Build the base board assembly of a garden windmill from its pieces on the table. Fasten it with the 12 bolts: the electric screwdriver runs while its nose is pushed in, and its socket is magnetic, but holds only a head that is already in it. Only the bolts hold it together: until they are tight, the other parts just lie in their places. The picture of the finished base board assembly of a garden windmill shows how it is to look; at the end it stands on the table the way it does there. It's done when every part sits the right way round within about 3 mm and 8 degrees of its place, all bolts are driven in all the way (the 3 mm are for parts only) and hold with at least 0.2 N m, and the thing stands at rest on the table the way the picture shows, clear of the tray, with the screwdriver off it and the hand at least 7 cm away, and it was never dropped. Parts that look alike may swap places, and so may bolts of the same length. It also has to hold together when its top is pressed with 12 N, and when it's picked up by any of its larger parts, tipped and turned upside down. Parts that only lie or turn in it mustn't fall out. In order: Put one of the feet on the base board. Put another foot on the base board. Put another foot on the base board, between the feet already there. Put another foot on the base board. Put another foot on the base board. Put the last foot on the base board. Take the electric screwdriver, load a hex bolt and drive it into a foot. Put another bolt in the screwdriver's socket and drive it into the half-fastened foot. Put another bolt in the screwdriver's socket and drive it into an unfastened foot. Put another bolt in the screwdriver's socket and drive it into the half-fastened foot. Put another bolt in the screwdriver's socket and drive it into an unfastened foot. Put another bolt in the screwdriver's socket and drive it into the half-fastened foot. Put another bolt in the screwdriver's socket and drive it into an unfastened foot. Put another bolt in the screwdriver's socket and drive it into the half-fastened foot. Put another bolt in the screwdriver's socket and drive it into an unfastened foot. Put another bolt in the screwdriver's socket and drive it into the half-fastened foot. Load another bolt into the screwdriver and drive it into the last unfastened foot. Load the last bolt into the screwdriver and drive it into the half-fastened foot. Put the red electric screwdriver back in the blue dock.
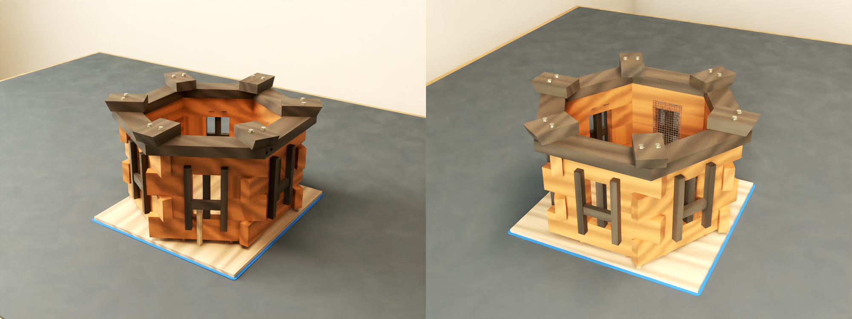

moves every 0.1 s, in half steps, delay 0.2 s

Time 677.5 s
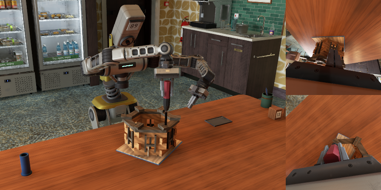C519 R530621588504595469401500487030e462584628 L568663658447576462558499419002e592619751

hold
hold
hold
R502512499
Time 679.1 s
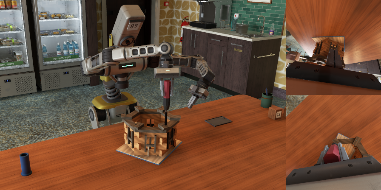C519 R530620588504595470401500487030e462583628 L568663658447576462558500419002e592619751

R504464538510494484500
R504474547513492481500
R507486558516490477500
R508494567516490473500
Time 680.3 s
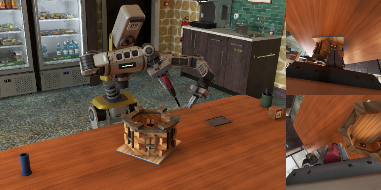C519 R537620624555584503419554476029e437588616 L568663658447576462558500419002e592619751

R523536549509494481500
R518530534506496489500
R514522520504498494500
R509512511
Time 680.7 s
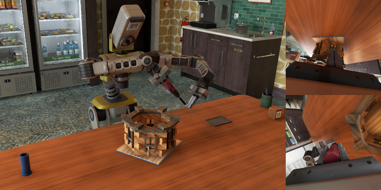C519 R542629636567573512430568477030e435597613 L568663658447576462558500419002e592619751

R504506505
L501498502
hold
R500498500
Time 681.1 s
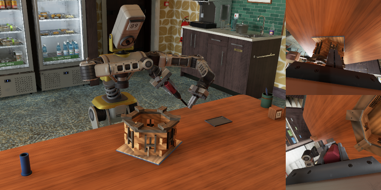C519 R544632638568572513431569477030e437599613 L568663658447576462558500419002e592619751

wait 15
L499500498
L497498499
L495496498
hold
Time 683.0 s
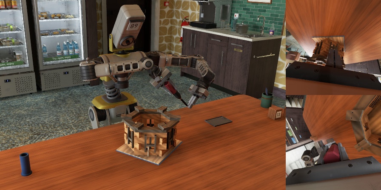C519 R544632638568572513431569477030e437599613 L568663658447576462558500419002e592619751

R498498501502502499500 L497496497500498500500
R498498501509510505500 L497496497
R497500499516518510500 L497496497497498499500
R498502501519522513500
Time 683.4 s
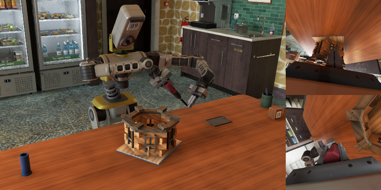C519 R543632638568572513431569480030e437599613 L567662657448576461559500419002e592619751

R498502501519524513500 L498498501497498499500
R499502503519524513500 L496498502497496499500
R500502500519522513500e514484507 L499496503497496499500
R500502500517522514500 L500496500497498499500
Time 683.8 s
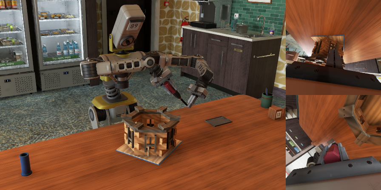C519 R543632638563577512422563502030e439597613 L567662657449576459560498420002e592618751

R499502503514520511500
R499502503502502499500
R503500501489484490500 L498498496501502502500
R503498501483478486500
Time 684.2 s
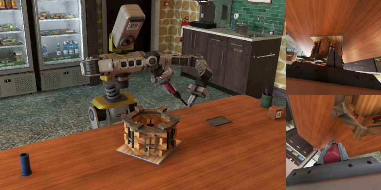C519 R543632638558581512419555520030e441594615 L567662658451576458561496421002e592618753

R503498503481476487500 L497498499501502502500
R503498503480474485500 L498498501501502502500
R503500501482476484500 L497498499502504504500
R501500502483476486500
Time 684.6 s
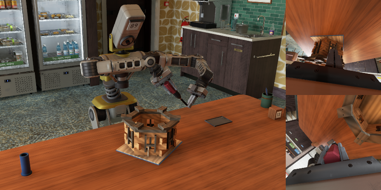C519 R543632638563577512423564499030e439595614 L567662657449576459560498420002e592618752

R501498502481476487500 L499498498501502502500
R503498503481476487500 L500498500501502502500
R503498501483476486500 L500498500502504504500
R501498502483476486500 L497498499
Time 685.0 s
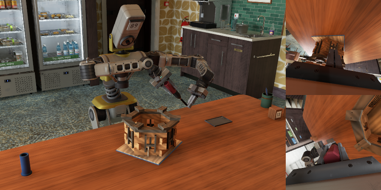C519 R543631638569572513432569476030e436598613 L567662657448576461559499419002e592618751

R501498502482478484500 L497498499503502501500
R502498504483478486500 L498498501503502501500
R503498503483476486500 L500498500501502502500
R503498503481476487500 L499500498501502502500
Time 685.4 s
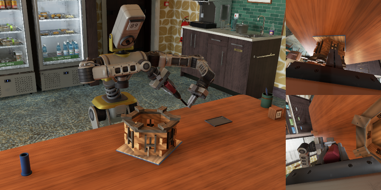C519 R544631638574566515446571455030e434601612 L567662657446576464557502418002e592619749

R502498504481476487500 L497498499502504504500
R500498504483478486500 L498498501502504504500
R502500504483478486500
R502498504483476486500 L499498498503502501500
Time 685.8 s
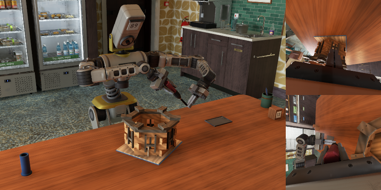C519 R544630638577561519463567436030e432605611 L567662657444576466555504417002e592619748

R501498502483478488500
R501498502490488493500 L499498498501502502500
hold
hold
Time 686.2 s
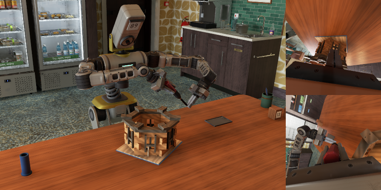C519 R544630638579556524480561423030e431609611 L567662657443576468554505416002e592619747

hold
hold
R501500502
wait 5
L500500500
L504506505
R501500502504502500500 L507508506
R500500500511512506500
